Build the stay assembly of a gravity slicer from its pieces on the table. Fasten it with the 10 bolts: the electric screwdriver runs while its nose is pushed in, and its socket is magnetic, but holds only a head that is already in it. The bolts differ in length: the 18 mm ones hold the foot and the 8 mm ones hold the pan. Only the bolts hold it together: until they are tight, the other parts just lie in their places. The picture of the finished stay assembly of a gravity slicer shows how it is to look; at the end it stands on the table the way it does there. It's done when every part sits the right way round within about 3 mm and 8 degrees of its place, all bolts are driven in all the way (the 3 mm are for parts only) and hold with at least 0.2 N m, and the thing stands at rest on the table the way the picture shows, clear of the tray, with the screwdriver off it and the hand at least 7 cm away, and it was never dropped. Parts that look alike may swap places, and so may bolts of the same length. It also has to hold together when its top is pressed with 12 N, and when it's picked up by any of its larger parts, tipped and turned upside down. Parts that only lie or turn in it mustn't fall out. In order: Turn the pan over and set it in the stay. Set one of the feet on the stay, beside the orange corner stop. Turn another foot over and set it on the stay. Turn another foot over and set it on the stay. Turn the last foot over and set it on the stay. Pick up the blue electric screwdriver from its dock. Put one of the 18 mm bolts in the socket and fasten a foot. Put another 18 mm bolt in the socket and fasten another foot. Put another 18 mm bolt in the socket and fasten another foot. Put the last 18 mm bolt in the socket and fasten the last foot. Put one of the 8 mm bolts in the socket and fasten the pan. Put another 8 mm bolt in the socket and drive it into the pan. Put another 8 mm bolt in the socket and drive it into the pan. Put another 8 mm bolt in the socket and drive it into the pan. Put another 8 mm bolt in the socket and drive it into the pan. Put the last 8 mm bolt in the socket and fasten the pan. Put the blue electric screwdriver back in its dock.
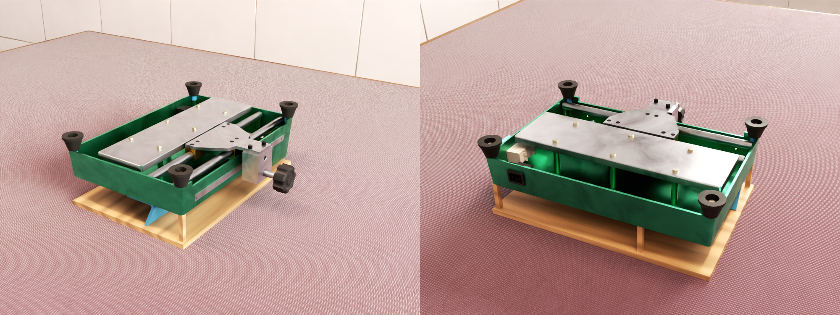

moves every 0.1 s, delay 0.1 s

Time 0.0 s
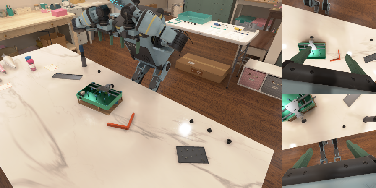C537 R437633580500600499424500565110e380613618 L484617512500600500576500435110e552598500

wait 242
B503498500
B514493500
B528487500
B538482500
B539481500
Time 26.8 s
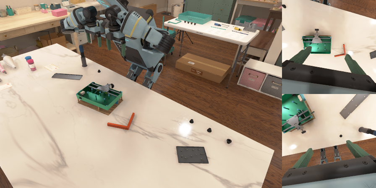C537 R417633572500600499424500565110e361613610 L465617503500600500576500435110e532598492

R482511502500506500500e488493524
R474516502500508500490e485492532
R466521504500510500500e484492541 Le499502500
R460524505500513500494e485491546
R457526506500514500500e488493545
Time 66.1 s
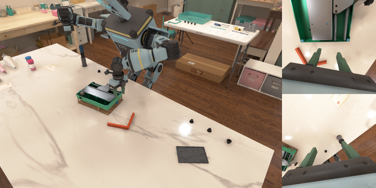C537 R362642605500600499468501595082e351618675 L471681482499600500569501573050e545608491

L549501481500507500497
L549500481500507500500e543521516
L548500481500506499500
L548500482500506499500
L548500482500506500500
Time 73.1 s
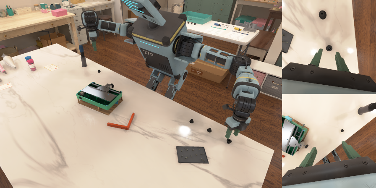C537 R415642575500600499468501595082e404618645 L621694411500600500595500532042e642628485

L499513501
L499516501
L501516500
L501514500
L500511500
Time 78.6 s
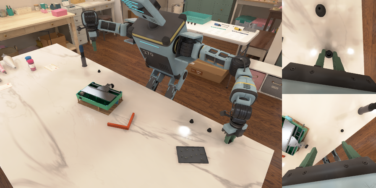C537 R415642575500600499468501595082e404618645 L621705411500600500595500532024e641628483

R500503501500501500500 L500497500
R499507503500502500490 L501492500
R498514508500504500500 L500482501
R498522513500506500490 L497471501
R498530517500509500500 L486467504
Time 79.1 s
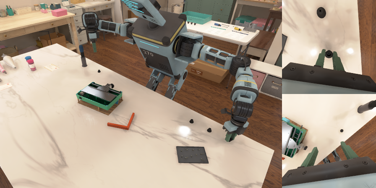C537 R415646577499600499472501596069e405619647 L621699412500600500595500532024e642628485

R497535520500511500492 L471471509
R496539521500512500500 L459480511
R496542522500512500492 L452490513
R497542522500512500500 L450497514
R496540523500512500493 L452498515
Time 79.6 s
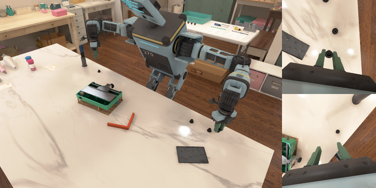C537 R413667588499600499493501600052e411624663 L602688417500600500595500532024e641627484

R496540522500512500500 L452497515
R498541521500512500497 L451496514
R499538517500510500500 L451496513
R497533513500508500500 L452497514e480492483
R497524508500506500500e504502505 L454497515
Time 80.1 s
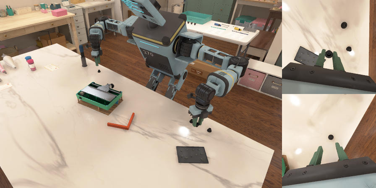C537 R412689599500600500514500599042e419625675 L575686425500600500595500532024e634625477

R498516503 L453497515e476491483
R499509501e500503500 L453497514
R499503500 L451495512e469488482
Re501504501 L453498516501500500500
L451494516e465487484
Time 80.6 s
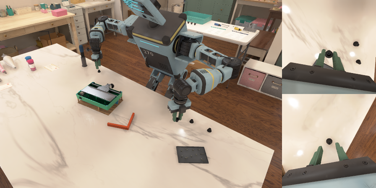C537 R411695600499600499518501598042e419624676 L548683433500600500595500532024e620621467

Re500505501 L452498517
L449494513e459488486
Re500504501 L451499514
L450493513e456490491
L451498516
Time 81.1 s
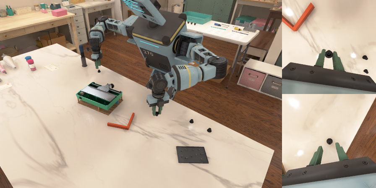C537 R411696600500600500518500598042e420625676 L522682442500600501595500533024e598616459

L449494515
L451499514
L450499513e452497502
Re500502500 L449498513
L449496514e451497508
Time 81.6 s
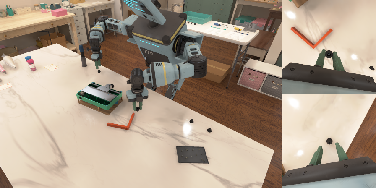C537 R411695600499600499518501598042e419624676 L494680450500600500595500533024e572614458

L452496516
L451490515
L452496517
L451494517
L455495516
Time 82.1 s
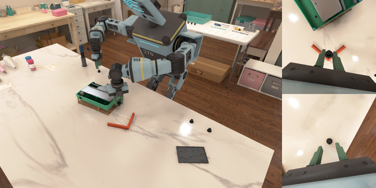C537 R411695600500600500518500598042e420625676 L467677459500600501595500533024e545614465

R500500500 L462497514
L472499510
L482500506
L491500503
L497500501
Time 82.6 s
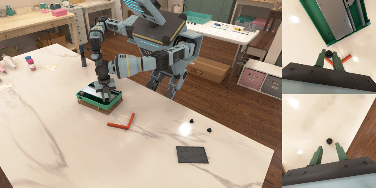C537 R411695600500600500518500598042e420625676 L451676465500600501595500532024e527616476

hold
hold
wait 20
L499502500
L498504501
L498507502
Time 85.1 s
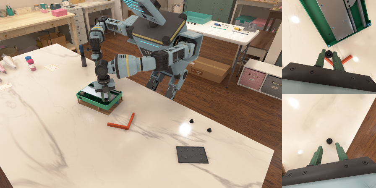C537 R411695600500600500518500598042e420625676 L450677465500600500595500533024e526616477

L498510504
L498513504
L498514504
L498512503
L499509501
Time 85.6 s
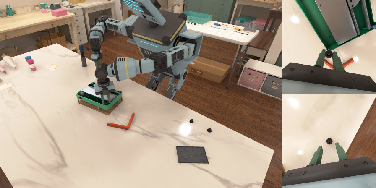C537 R411695600500600500518500598042e420625676 L449683467500600500595500532024e525620477

L501507499
L501505499
L501503499
hold
hold
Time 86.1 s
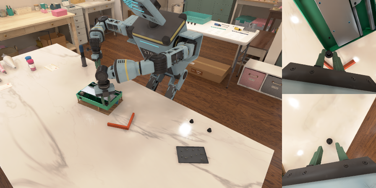C537 R411695600500600500518500598042e420625676 L449686467500600500595500532024e525621477

hold
hold
hold
hold
hold
hold
hold
hold
hold
hold
hold
hold
hold
hold
hold
hold
L500501500
L500502499
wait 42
L500502500500500500514
R500503500
R499506500500501500500
R500511501
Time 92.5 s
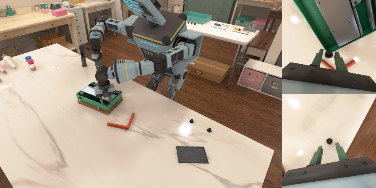C537 R411696600500600500518500598042e420625676 L449686467500600501595500532038e525622477

R501516502
R501517502
R500515502
R500512501
R499509499
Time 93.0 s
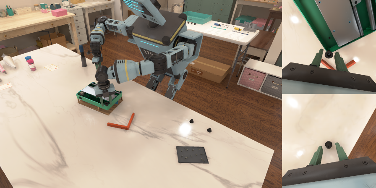C537 R411703601500600500519500598042e419626675 L449686467500600500595500532038e525622477

R499507499
R500505500
hold
hold
R500500500500500500460
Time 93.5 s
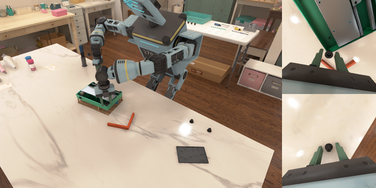C537 R411707601500600500519500598042e418626674 L449686467500600500595500532038e525622477

R500500500500500500460
R500500500500500500460
hold
hold
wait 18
R500497500 L500497500500499500500
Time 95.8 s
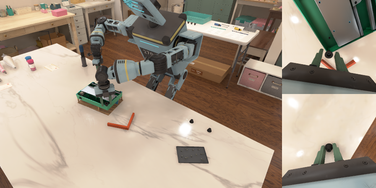C537 R411707601500600500519500598024e418626674 L449686467500600500595500532038e525622477

R501492500499500500500 L500492499501498501500
R502483499498501499500 L501486501503494503504
R502473496497502497500 L503481504506489506500
R506466489495503493500 L504482508509485508500
R513464478491505488500e501501501 L506489511512481509500e528496481
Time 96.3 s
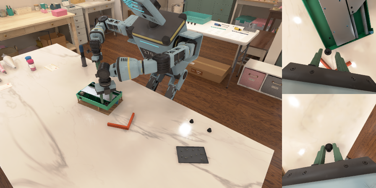C537 R412698600503600496521504598024e420625676 L450679468493600506590504544042e528619474

R519469468489506484500 L508493514515478509500
R524480460488506483500 L509494514517477509500
R526487455488506483500 L509494514518478508500
R527490454489506482500 L509495514519478507500
R527491454489506482500 L509494515519479506500
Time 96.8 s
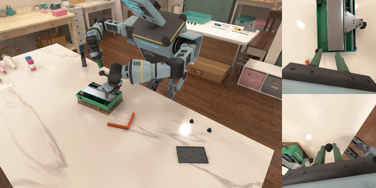C537 R424685580530592474534515593024e416626672 L454676475470592527564498577042e545620464

R526490454489506483500e486505477 L510495515520480506500
R527488455489506483500 L511495514521481505500
R528486456490506482500 L512495513522482504500
R529487456490505481500 L511495514524483503500
R526487456490504482500 L511493514524484502500
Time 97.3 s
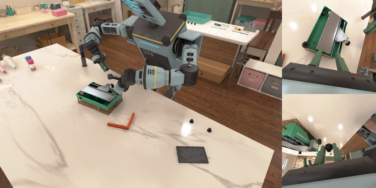C537 R439678555554570454550518585024e409630659 L460672484449573545533468589042e563627458

R525488456491504482500e490513470 L511493514525485501500
R525487455491504481500 L511492514526486501500
R525486456491504481500 L511492513526488501500e524515501
R526485458491503481500 L511492512526489500500
R526485458491502481500 L511493512527490499500
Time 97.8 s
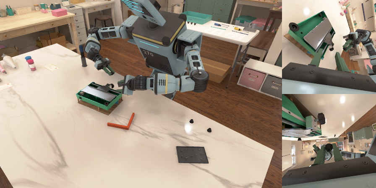C537 R453670530570539440561512578024e404639641 L466668491434547559511429569042e578636457

R526486456492502481500 L512493513528492499500
R523488460493502482500 L512491512528493500500
R520489466493502484500 L512491513528494499500
R515491475494502488500 L509492513526496499500
R510493484497501493500 L505493512523497499500
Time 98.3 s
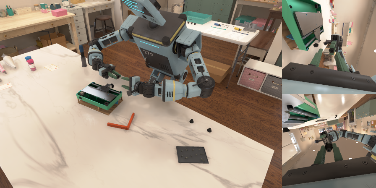C537 R465663509575506435565501576024e407656622 L472663498426516565501403525042e589647460

R506496491498500496500 L501496510518498499500
L496498509512500499500
L494499507507500500500
hold
R500500500
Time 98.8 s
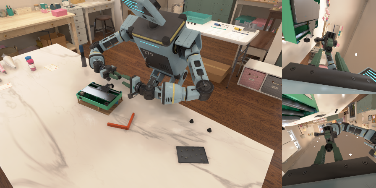C537 R467662506575500434566500575024e409661617 L472661503424500565499400500042e590655463

hold
hold
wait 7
L499500502
L496500503
L493500505500501500500
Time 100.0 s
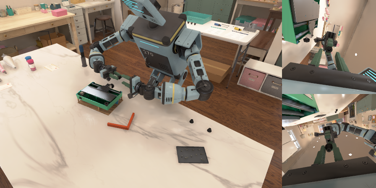C537 R467662506575501434566500575024e409661617 L471661503424500565500400500042e590656463

L491501506
L491501507
L492501507
L494500506
L495499504
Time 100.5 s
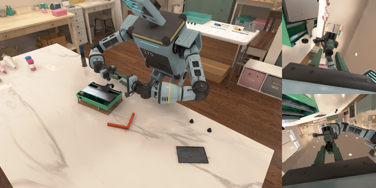C537 R467662506575501434566500575024e409661617 L467662507425500566500400500042e585657463

L496499502
L498500501
hold
L500500500500500500460
L500500500500500500460
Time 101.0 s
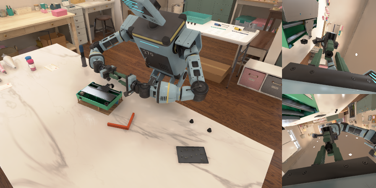C537 R467662506575501434566500575024e409661617 L466661507425500566500400500042e583657463

L500500500500500500462
hold
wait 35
R500500500500500500518
hold
hold
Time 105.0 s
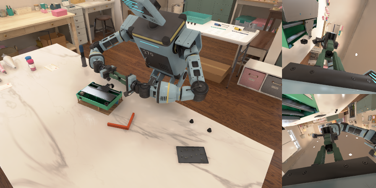C537 R467662506575501434566500575025e409661617 L466661507425500566500400500024e583657463

hold
hold
R497500503 L504500496
R493500507501500499500 L508501493498500498500
R488500512504500497500e496493513 L508503494493500492500
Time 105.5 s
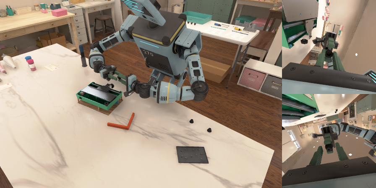C537 R467662506575501434566500575042e409661618 L466661507425500566500400500024e584657463

R484500515508500493500 L505506496488500486500
R483499515513500488500 L501509499484500481500e491447486
R484498514518500484500 L499511500481500478500e483445489
R484498513521500482500 L499511501480501476500e476446493
R485498513522500482500 L499512500480500476500
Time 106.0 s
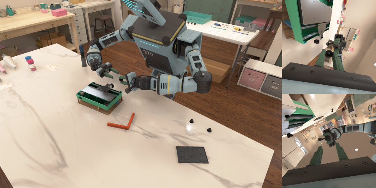C537 R459661514575500434564474573042e407656626 L468665505430536562473407524024e582635457

R485497512522500482500 L499511499479499476500
R486498512521500482500 L501510499480500476500
R485498512521500482500 L501509498480500477500
R486499513521500482500 L501508498480499477500
R485498512521500482500 L501507499480500477500
